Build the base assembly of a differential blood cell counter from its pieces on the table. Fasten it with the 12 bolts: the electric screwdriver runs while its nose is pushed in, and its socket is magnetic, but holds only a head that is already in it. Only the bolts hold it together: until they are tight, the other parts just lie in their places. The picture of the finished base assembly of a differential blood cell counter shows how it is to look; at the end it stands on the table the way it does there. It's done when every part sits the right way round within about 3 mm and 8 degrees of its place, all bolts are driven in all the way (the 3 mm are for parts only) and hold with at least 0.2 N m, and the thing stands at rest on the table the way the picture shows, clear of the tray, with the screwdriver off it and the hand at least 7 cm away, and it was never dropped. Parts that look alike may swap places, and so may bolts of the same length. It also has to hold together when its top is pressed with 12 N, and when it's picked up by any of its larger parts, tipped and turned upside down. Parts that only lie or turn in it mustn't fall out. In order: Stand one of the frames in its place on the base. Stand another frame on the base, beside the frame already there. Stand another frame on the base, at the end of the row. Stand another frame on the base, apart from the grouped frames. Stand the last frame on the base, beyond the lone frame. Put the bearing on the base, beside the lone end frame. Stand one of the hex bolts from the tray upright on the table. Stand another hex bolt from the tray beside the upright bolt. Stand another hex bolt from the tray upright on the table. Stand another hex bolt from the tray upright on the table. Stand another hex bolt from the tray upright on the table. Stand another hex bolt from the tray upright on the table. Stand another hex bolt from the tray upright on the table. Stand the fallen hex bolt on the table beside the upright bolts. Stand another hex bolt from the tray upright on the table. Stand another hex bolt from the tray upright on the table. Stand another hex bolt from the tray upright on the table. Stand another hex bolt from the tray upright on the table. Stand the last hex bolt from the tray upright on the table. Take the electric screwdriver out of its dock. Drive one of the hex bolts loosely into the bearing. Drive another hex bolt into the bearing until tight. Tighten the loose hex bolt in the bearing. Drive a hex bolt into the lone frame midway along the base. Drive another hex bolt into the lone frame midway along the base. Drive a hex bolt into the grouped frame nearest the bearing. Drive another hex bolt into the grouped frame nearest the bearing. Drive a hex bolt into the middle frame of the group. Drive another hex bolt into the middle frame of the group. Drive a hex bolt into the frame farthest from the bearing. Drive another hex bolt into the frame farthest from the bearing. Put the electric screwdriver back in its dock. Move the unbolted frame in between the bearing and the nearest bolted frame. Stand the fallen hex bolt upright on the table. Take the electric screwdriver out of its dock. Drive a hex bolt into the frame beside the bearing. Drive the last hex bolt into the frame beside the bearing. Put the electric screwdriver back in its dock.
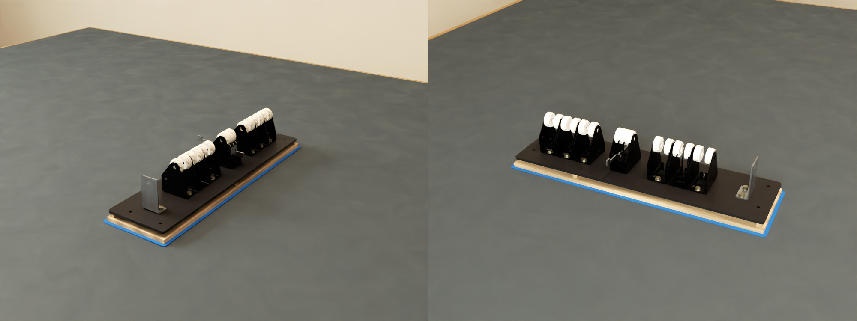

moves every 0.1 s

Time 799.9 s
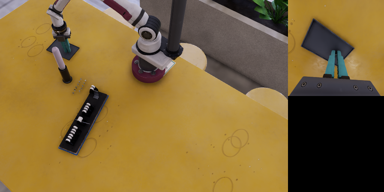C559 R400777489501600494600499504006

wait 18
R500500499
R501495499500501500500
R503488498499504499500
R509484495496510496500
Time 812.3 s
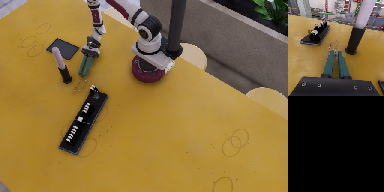C559 R424773449469532410405500532013

R503486507500498499500
R503482504501496499512
R505478497503490499500
R509474490506482499500
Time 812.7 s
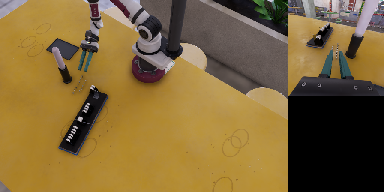C559 R426765449479536409403500523025

R512471486509477498500
R514469486512475497513
R515467488513477497500
R515464490514479498512
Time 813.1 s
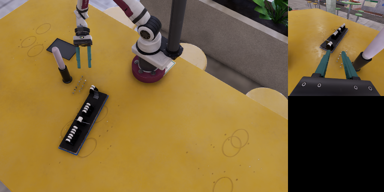C559 R432752444509552415400503491045

R515461493515481499500
R514460496516482500500
R512459498517483501500
R510457500518485502500
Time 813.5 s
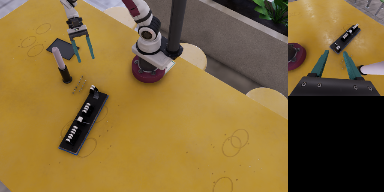C559 R438735443527571435405507468050

R504455503520486504500
R497455505522487506500
R486459507524488508500
R475465507524490510500
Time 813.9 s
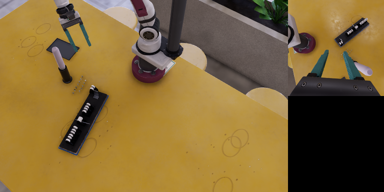C559 R435718445527590467411510456050

R462477505522493513500
R452489503520495515500
R447500499517497515500
R447507495513498515500
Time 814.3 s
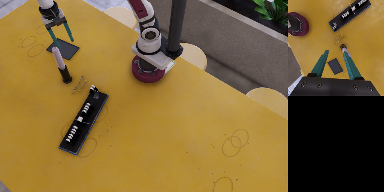C559 R416714446510599494412506452050

R457509494509499512500
R471507495505499508500
R485504497502500505500
hold
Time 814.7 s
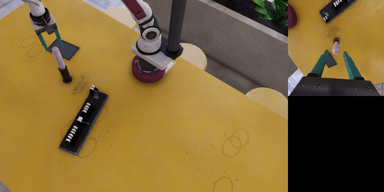C559 R406717445501600501412501452050

R498500500
hold
hold
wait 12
R500502500
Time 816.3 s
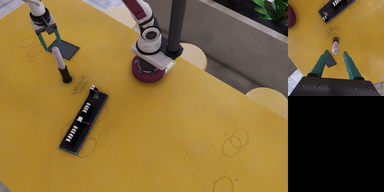C559 R406717445500600501412500452050

R501508500
R501516500
R500527501
R499536501
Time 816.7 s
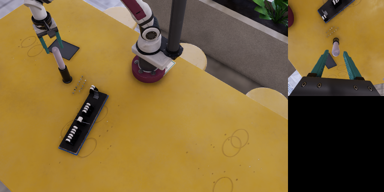C559 R406723445500600501412501452050

R499541501
R499542500
R500538499
R500532498
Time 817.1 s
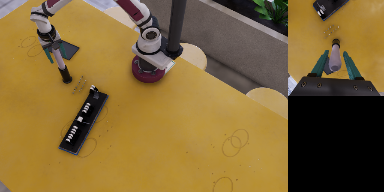C559 R405740445501600501412501452050

R500522498
R500514500
R500507501
R500504501
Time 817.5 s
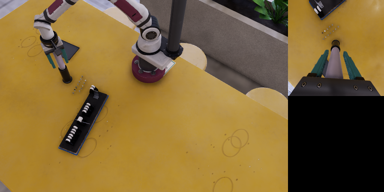C559 R405747445500600501412501452050

hold
hold
R500502500500500500460
R500502500500500500460
R500502500500500500460
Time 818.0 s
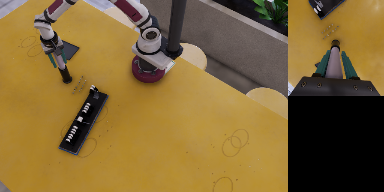C559 R405747445500600501412500452035

R500502500500500500465
hold
hold
hold
hold
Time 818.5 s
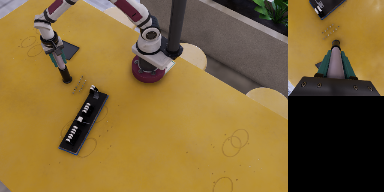C559 R406747445501600501412501452031

hold
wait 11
R498502499500500501514
R498502499500500501505
hold
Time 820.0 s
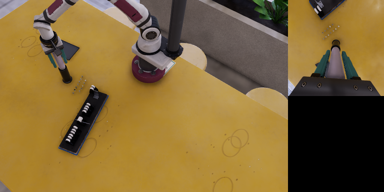C559 R405747445501600502412501452035

R500502500
hold
R500502500499495500500
R500502500499488500500
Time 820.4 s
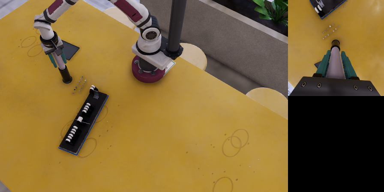C559 R405747445500600501415500448035

R501502500500488500500
R501502501500493500465
hold
hold
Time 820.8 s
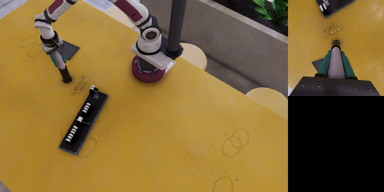C559 R406747445500600501419501441030

hold
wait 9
R499502499500500501514
R499502499500500501505
hold
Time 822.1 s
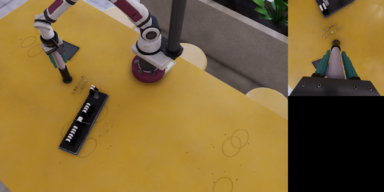C559 R405747445500600501420501441037

R500502500500500500500
R500502500500499500500
R500503500500493500500
R500503500500487500500
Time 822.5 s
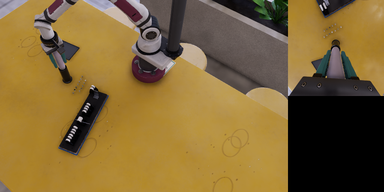C559 R405747445500600501422500438035

R500503501500489500500
R500503501500495500465
hold
hold
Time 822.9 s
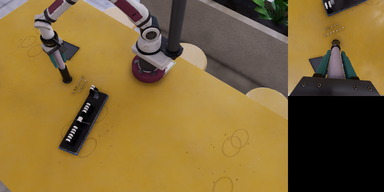C559 R405747445500600501428500431035

hold
hold
hold
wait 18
R500498499
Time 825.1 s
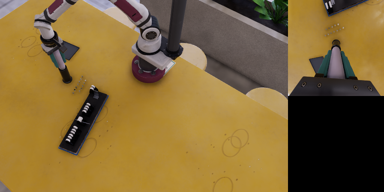C559 R405747445500600501428501431030

R500492500
R501481499
R501470498
R501462498
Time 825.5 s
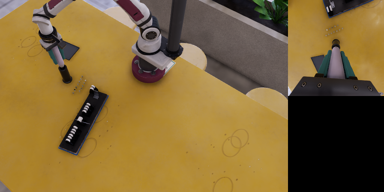C559 R406738445500600501428500431029

R501456500
R500452500500499499500
R498450497500498499500
R499455491501492500500
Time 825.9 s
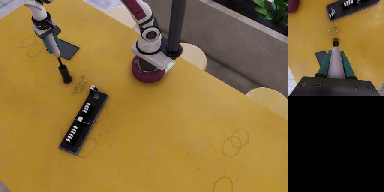C559 R406719444500600500430500429029

R502464483501485500500
R505482477500478500500
R506502474500474500500
R507520474500474500500
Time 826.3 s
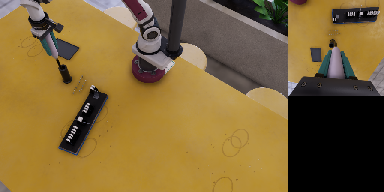C559 R408715434499600501455501410029

R507533476500476499500
R507542479499480499500
R506547482499483500500
R506544486499487500500
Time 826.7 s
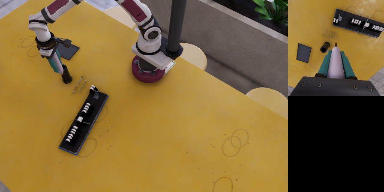C559 R410732426500600501482501402029

R507538490499491500500
R505528495499495500500
R503516499
R501506501
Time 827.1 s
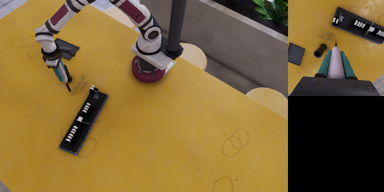C559 R412742424500600500488500401029

hold
R500500500
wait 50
R500502500
R499509500
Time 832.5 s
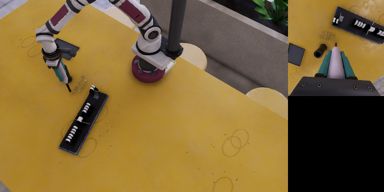C559 R412743424500600500488500401029

R498515499
R498513499
R499506500
hold
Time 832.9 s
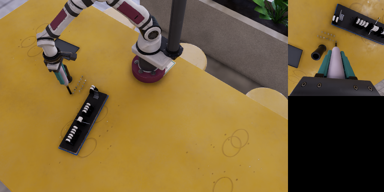C559 R412748424500600500488500401029

hold
hold
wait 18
R500497500
R499492499
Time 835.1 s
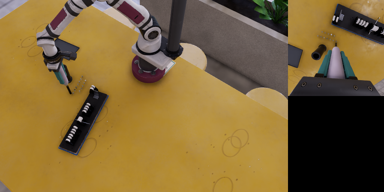C559 R412747424500600500488500401029

R499487498500500501500
R500487499500500502500
R501490500500500503500
hold
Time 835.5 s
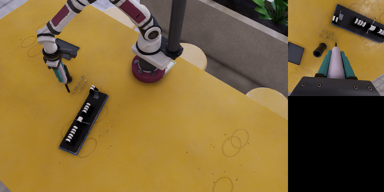C559 R411743424497600500488500401029

hold
R500499500
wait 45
R504501500
R511504499
